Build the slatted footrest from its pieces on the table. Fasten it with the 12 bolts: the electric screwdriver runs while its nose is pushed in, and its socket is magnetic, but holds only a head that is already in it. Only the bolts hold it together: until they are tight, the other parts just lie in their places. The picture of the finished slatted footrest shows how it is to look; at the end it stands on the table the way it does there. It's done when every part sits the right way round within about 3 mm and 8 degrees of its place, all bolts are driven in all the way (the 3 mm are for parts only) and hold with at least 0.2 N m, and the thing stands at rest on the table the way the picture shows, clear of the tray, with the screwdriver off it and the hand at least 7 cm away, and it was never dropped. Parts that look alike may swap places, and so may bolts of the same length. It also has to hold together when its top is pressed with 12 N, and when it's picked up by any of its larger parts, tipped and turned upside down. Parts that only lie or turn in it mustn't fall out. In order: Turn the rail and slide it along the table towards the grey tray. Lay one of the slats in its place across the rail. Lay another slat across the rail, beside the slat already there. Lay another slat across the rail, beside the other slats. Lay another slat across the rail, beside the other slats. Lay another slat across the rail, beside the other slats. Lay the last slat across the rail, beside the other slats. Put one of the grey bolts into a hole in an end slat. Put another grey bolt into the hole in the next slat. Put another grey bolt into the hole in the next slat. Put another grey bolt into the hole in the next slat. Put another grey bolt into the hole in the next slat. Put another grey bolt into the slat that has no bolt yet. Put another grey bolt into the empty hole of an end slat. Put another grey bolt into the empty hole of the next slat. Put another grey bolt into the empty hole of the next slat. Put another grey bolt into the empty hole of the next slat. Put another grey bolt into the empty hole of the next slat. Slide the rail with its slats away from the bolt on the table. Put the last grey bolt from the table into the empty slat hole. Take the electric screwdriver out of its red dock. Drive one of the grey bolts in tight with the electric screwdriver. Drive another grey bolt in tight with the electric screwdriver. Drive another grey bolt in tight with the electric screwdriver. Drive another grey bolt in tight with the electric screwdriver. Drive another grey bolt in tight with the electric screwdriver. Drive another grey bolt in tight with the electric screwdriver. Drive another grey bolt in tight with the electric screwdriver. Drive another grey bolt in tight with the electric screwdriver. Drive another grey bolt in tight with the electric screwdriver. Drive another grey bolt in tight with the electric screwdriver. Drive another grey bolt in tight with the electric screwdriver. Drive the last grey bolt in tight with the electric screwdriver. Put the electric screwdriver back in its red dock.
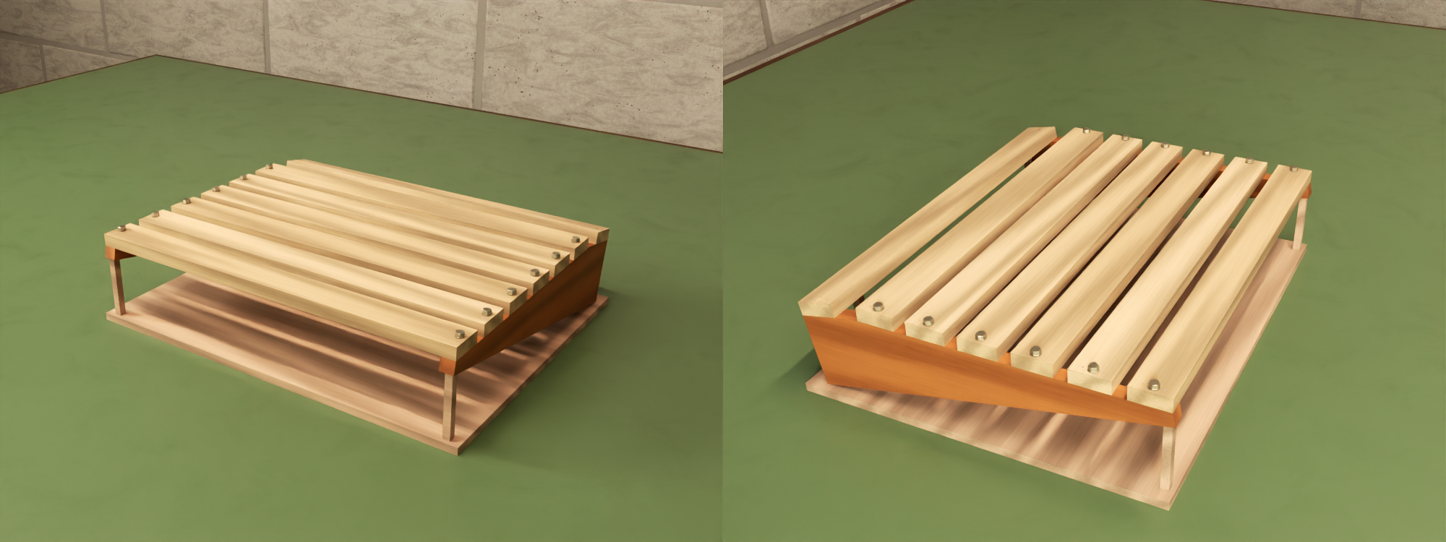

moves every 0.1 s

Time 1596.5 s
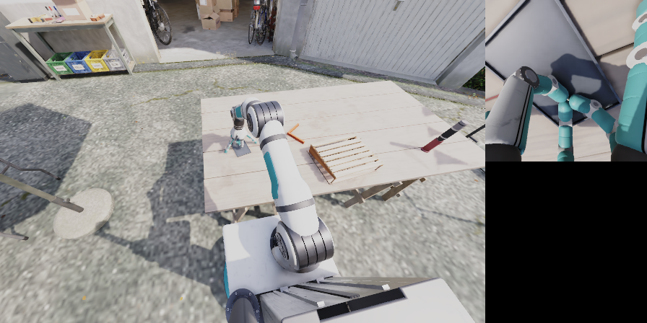C555 R495704425500600499462501593005t500490631i605466636m508509631r493508631l395466636e517584344 E489555

R501499499
R501496499t500501500i497501502l504501503
R501491499m497499499r503500499
R501487499i497501502m498499499r501499499
